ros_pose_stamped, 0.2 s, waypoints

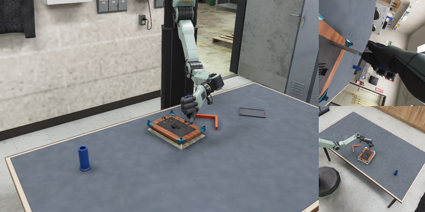R 831 -109 175, 2 -95 -31, 100 1 4, 0, tips 79 115 94, 28 49 101, 7 43 88, -15 42 78. Base. Camera 2132 -265 836, -90 5 -44, 5 100 1
pose: {position: {x: 0.8307, y: -0.1094, z: 0.1755}, orientation: {x: 0.579, y: 0.567, z: -0.399, w: 0.428}}
gripper: {position: 0.0000}
thumb: {thumb_x: 0.0792, thumb_y: 0.1155, thumb_z: 0.0942}
index: {index_x: 0.0278, index_y: 0.0491, index_z: 0.1007}
middle: {middle_x: 0.0067, middle_y: 0.0425, middle_z: 0.0879}
ring: {ring_x: -0.0152, ring_y: 0.0421, ring_z: 0.0784}
base: {forward: 0.0000, left: 0.0000, turn_left: 0.000}

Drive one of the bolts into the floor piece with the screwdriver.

pose: {position: {x: 0.8306, y: -0.1083, z: 0.1716}, orientation: {x: 0.578, y: 0.567, z: -0.401, w: 0.429}}
thumb: {thumb_x: 0.0790, thumb_y: 0.1145, thumb_z: 0.0958}
index: {index_x: 0.0283, index_y: 0.0502, index_z: 0.0922}
middle: {middle_x: 0.0067, middle_y: 0.0450, middle_z: 0.0800}
ring: {ring_x: -0.0154, ring_y: 0.0446, ring_z: 0.0740}
base: {forward: -0.0002, left: 0.0000, turn_left: 0.000}
